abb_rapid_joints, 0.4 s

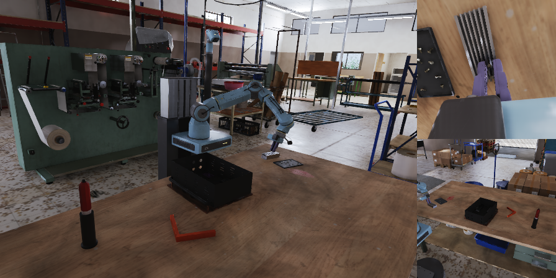R joints -62 65 -53 93 12 71 89, 520 213 44, -11 -41 -91, -97 26 0, 11. Torso joints 481. Base. Camera 1346 -1223 559, -67 69 -28, 71 71 4
MoveAbsJ [-62.2,64.7,-52.9,92.5,12.1,71.0,88.5], vmax, fine, tool0;
g_MoveTo 10.6;
Set_torso [480.7];
Set_base [0.0,0.0,0.0];

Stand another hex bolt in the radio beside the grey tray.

MoveAbsJ [-62.3,64.3,-53.1,92.4,11.7,71.4,88.4], vmax, fine, tool0;
g_MoveTo 10.0;
Set_base [0.0,-0.2,0.0];
